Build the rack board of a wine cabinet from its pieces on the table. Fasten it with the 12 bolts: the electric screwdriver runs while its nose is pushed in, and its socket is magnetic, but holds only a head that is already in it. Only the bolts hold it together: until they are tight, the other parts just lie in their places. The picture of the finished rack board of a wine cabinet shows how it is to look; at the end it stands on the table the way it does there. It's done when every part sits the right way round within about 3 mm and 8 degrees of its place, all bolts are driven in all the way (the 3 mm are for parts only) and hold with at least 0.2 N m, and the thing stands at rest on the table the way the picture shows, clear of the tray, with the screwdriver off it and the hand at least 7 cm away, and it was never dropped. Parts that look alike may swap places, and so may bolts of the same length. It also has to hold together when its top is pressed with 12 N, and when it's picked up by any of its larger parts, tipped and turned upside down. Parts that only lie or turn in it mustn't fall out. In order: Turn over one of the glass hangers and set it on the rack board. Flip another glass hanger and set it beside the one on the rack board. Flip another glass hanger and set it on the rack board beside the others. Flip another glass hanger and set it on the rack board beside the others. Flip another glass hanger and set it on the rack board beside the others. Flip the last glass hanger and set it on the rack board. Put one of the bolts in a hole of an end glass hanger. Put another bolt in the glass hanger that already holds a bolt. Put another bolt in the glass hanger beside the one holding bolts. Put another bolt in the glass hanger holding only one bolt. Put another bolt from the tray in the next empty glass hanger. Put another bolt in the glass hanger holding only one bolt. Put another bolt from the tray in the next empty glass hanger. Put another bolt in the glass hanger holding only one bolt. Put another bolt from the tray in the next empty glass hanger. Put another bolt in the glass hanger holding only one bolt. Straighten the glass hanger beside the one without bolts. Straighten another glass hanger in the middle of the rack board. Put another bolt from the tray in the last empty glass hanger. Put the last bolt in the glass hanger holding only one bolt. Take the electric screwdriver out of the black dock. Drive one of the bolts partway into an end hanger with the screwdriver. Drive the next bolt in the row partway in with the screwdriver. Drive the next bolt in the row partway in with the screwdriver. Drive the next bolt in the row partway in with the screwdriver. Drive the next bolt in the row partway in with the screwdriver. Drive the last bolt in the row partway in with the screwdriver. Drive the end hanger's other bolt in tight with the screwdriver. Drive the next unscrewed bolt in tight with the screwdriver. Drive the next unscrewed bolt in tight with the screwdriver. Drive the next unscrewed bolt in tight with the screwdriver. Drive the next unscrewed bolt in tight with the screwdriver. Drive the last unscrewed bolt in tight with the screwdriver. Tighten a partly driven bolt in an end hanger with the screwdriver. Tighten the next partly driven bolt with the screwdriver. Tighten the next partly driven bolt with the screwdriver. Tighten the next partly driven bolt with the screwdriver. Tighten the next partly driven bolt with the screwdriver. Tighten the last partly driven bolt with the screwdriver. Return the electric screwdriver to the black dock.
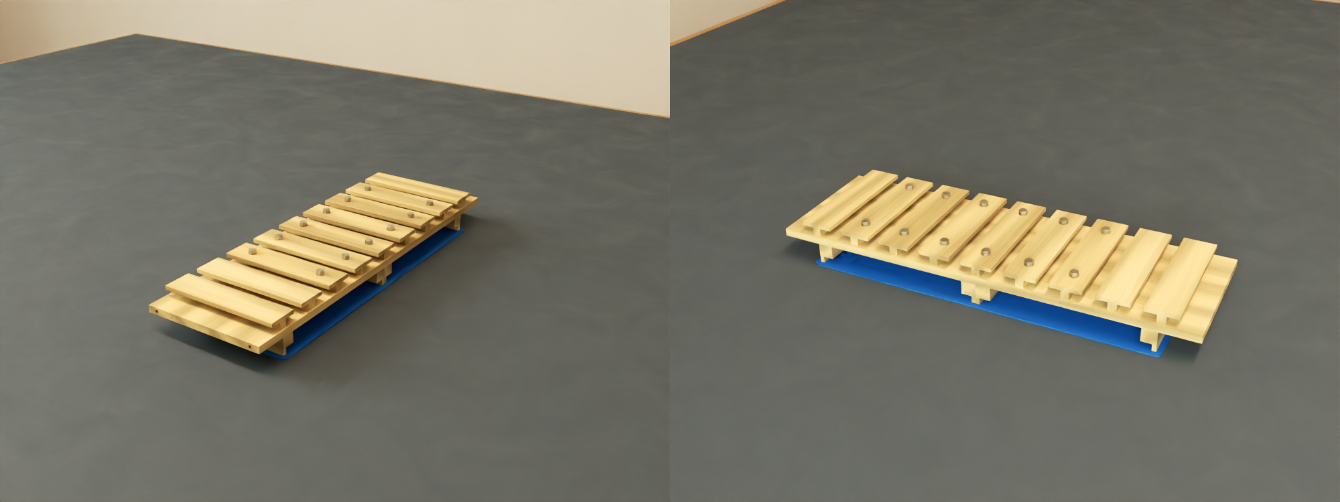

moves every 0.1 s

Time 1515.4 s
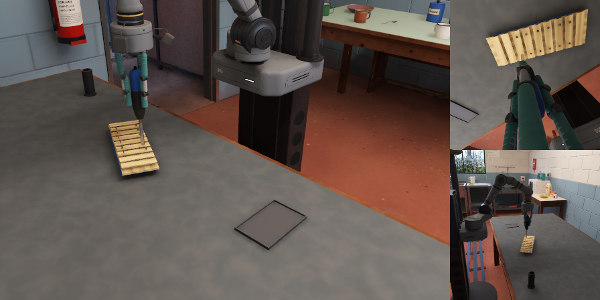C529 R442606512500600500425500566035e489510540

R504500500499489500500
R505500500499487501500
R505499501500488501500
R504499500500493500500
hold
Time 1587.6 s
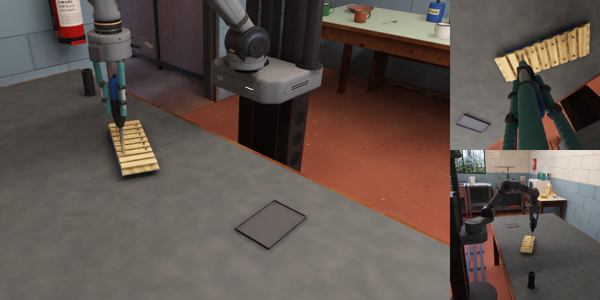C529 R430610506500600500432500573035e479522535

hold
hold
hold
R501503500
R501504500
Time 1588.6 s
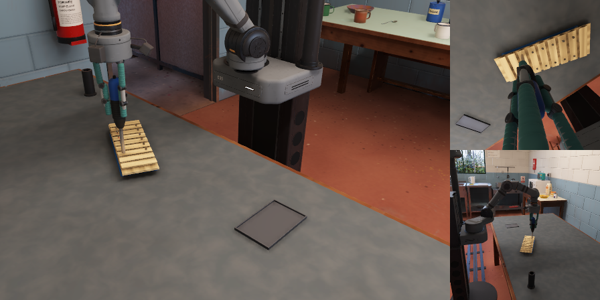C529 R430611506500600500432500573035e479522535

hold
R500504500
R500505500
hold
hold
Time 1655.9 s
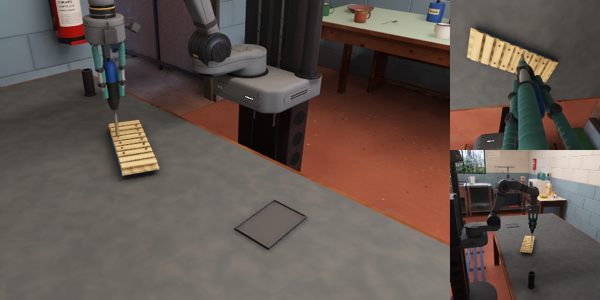C529 R422605525500600500400500509035e470519558

R491504514500504500500
R494502509
R498500503
R500499500501500500500
hold
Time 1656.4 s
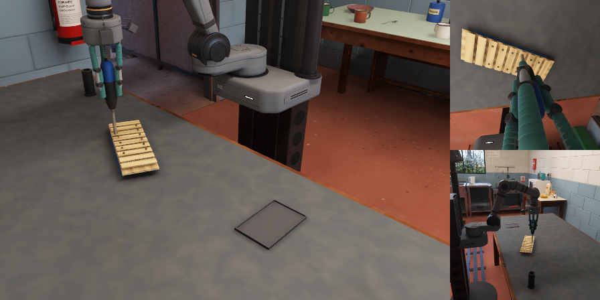C529 R420606528500600500401500512035e468519559

hold
hold
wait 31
R500499501500501500500
R500499501500504500500
R501499501500508500500
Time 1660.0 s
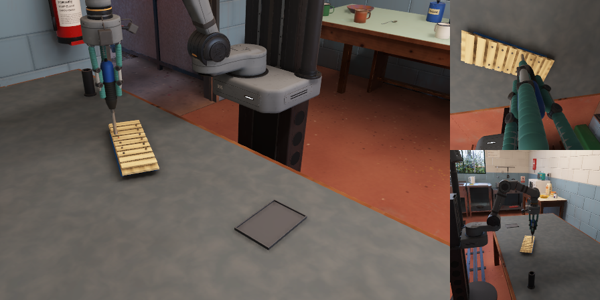C529 R420606528500600500401500516035e468519559

R501499501500513500500
R501499502500516500500
R501500502500517500500
R502500502499518500500
R502500502500518500500
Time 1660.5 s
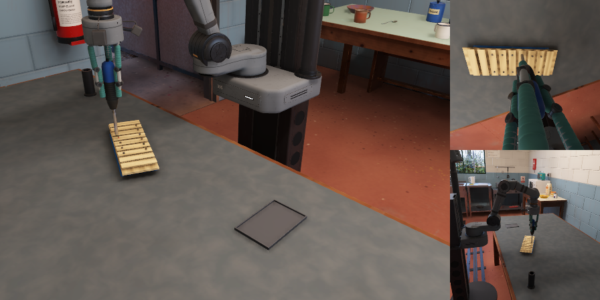C529 R421607529500600500411500545035e469519559

R502500502500517500500
R502500502500514500500
R502499501500510500500
R501498501500506500500
hold
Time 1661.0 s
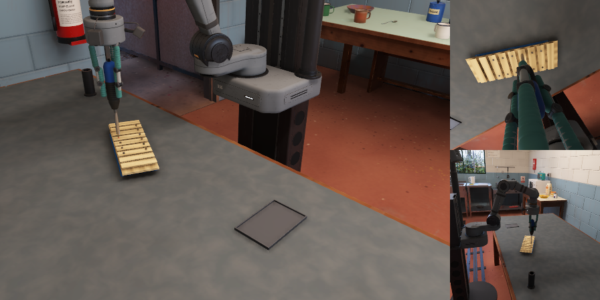C529 R421607529500600500422500562035e470519559

hold
hold
R500499500
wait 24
R500500500
R500502500
R501504500e502506499
hold
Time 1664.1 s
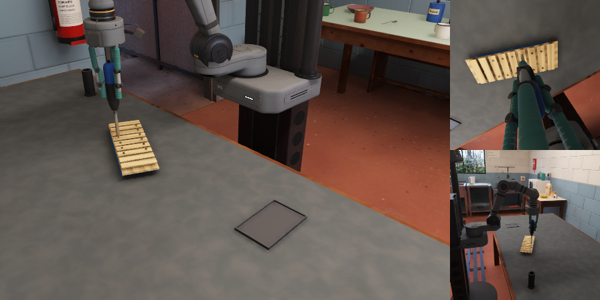C529 R421608529500600500421500562035e470520558

R500500500
hold
hold
hold
hold
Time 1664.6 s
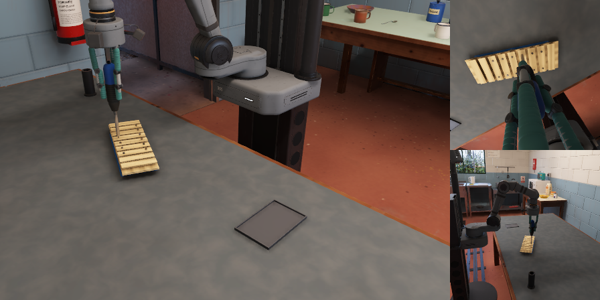C529 R421608529500600500421500562035e470521558

hold
hold
hold
hold
hold
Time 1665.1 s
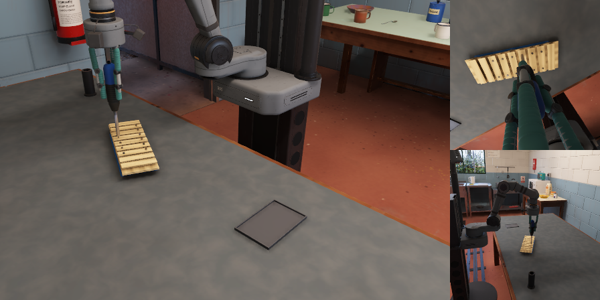C529 R421608529500600500421500562035e470521558

hold
hold
hold
hold
hold
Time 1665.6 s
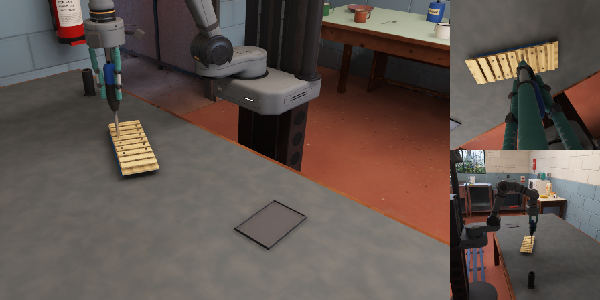C529 R421608529500600500421500562035e470521558

hold
hold
hold
hold
hold
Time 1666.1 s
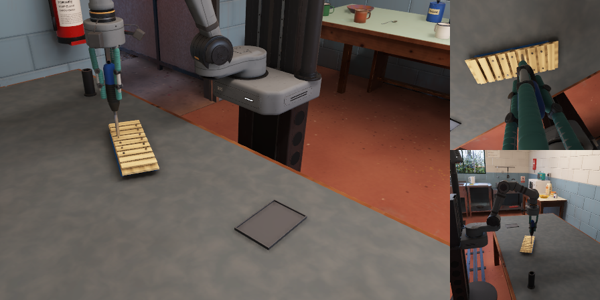C529 R421608529500600500421500562035e470521558

hold
hold
hold
hold
hold
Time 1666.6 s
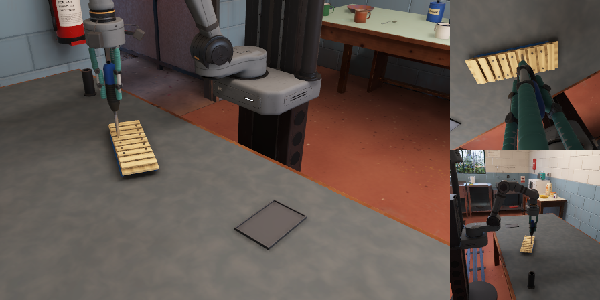C529 R421608529500600500421500562035e470521558

R501499500
R501498500
hold
hold
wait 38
R500499499
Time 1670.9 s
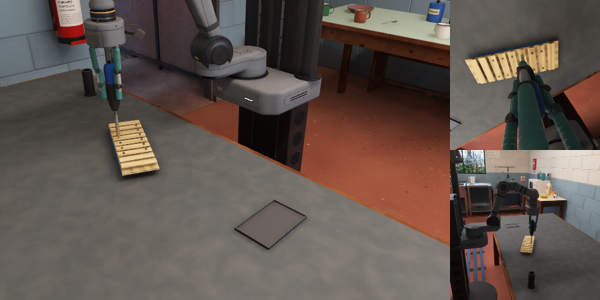C529 R421608529500600500421500562035e471520558

hold
hold
hold
hold
hold
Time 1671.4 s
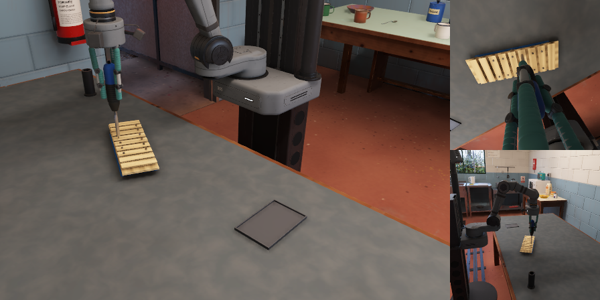C529 R421608529500600500421500562035e471521558

hold
hold
hold
hold
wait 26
R500499500
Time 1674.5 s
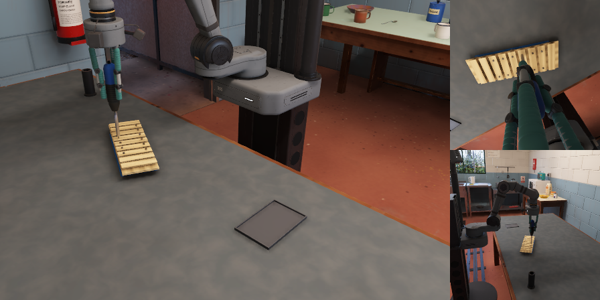C529 R421608529500600500421500562035e471521558

R500500500
R500501500
hold
hold
hold
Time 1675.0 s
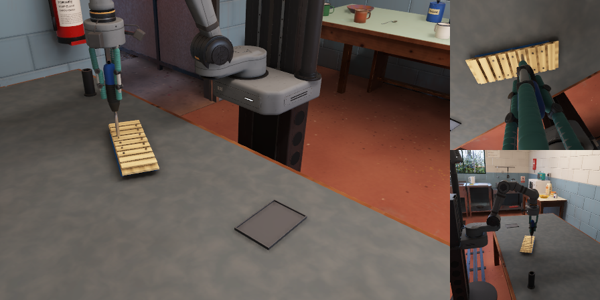C529 R421608529500600500421500562035e470521558

hold
hold
hold
hold
hold
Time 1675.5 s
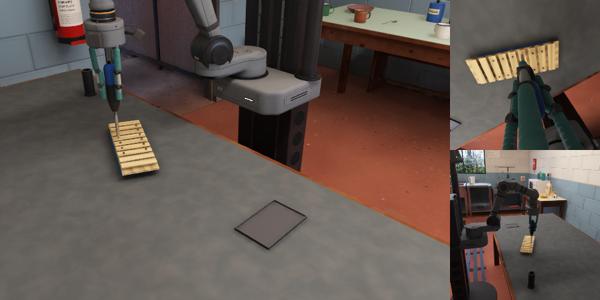C529 R421608529500600500421500562035e470521558

hold
hold
hold
hold
hold
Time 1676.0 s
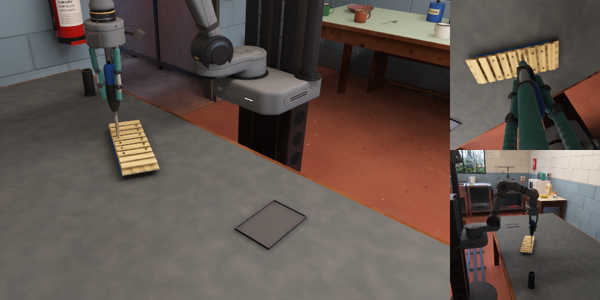C529 R421608529500600500421500562035e470521558

hold
hold
hold
hold
hold
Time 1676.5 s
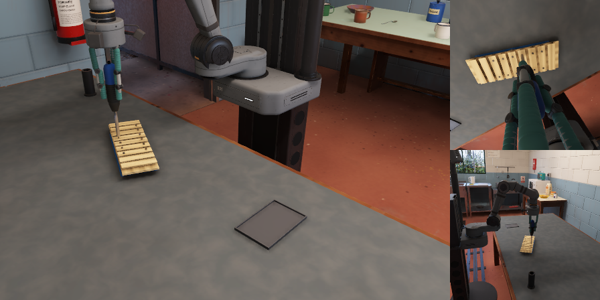C529 R421608529500600500421500562035e470521558

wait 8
R500499500
R500498500
hold
hold
hold
hold
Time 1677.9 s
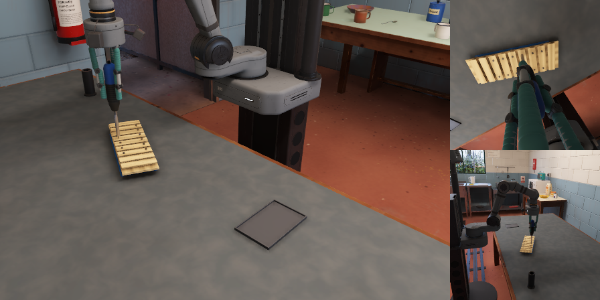C529 R421608529500600500421500562035e470521558

hold
hold
hold
hold
hold
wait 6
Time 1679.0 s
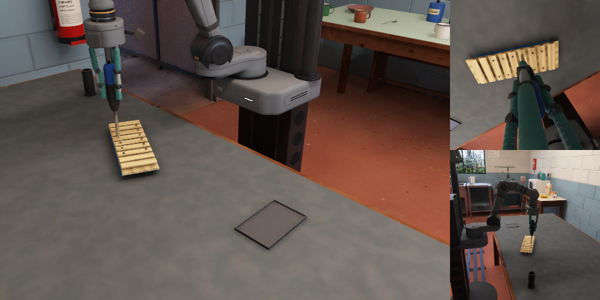C529 R421608529500600500421500562035e470521558

hold
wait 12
R501499501
hold
hold
hold
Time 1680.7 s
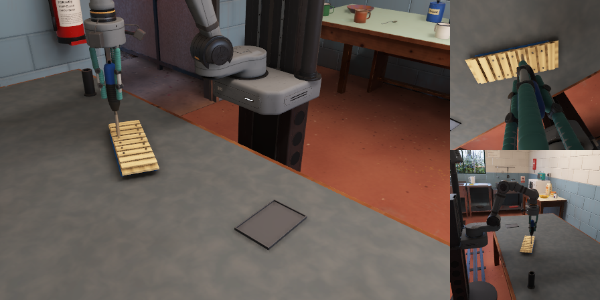C529 R422608529500600500421500562035e471520558

hold
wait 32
R500500500
R500501500
hold
hold
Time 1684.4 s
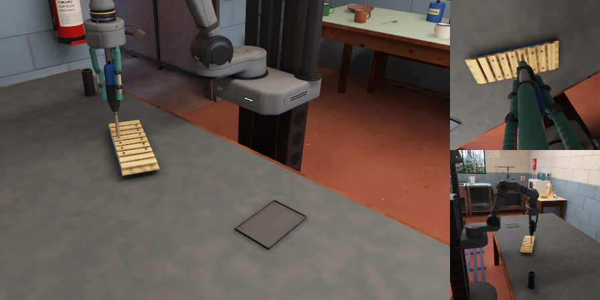C529 R422609529500600500421500562035e471520558

hold
hold
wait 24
R500502500e501505501
R500505500
R500506500
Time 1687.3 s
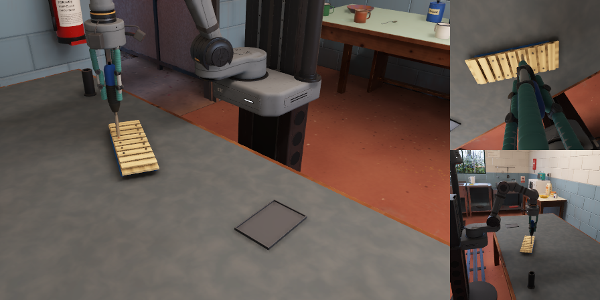C529 R422609529500600500421500562035e471522558

hold
hold
hold
hold
hold
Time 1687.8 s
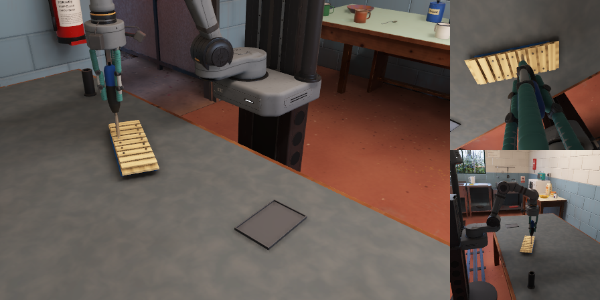C529 R422610529500600500421500562035e471522558

hold
hold
hold
hold
hold
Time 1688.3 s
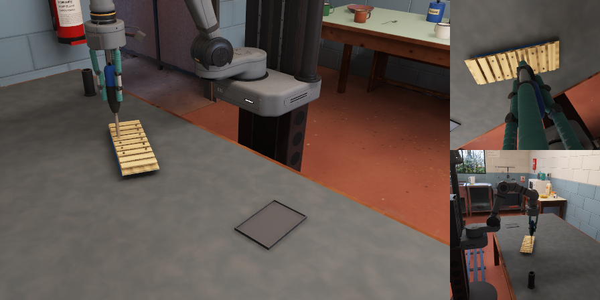C529 R422610529500600500421500562035e471522558

hold
hold
hold
hold
hold
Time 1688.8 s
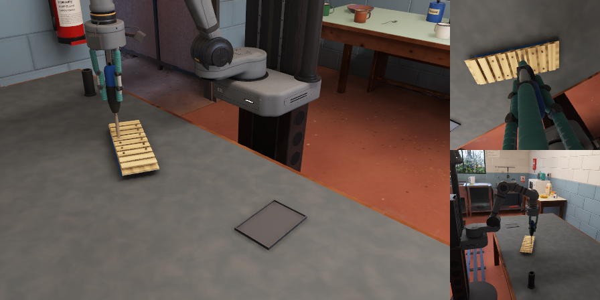C529 R422610529500600500421500562035e471522558

hold
hold
hold
hold
hold
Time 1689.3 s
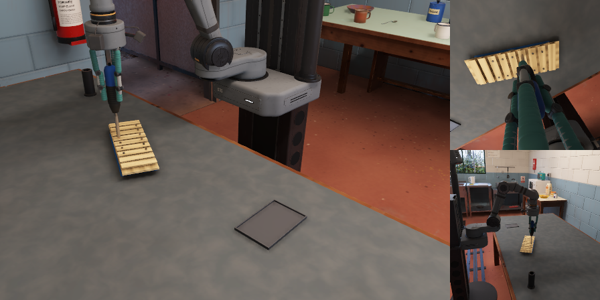C529 R422610529500600500421500562035e471522558

hold
hold
hold
hold
hold
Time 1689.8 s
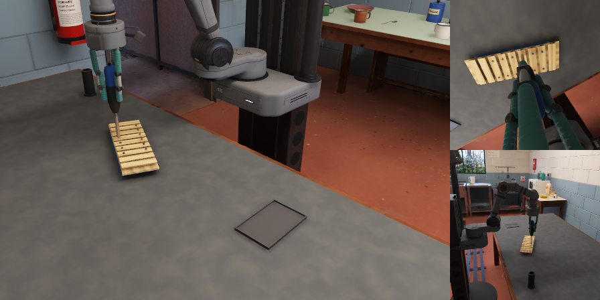C529 R422610529500600500421500562035e471522558

hold
R500503500
R500504500
hold
R500503500
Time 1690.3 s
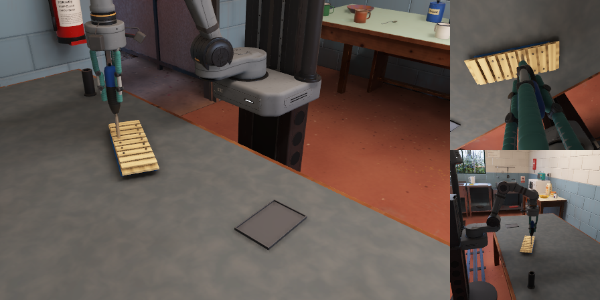C529 R422610529500600500421500562035e471522558

R500504500
hold
hold
R500504500
hold
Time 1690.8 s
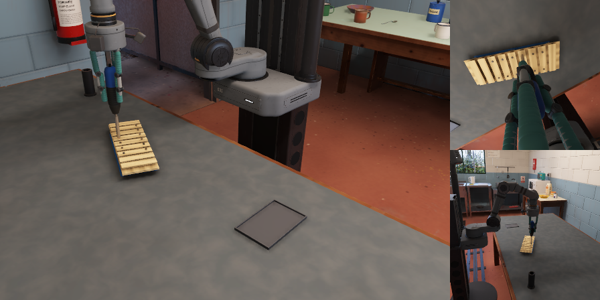C529 R422611529500600500421500562035e470522558

hold
R500504500
hold
hold
R500504500
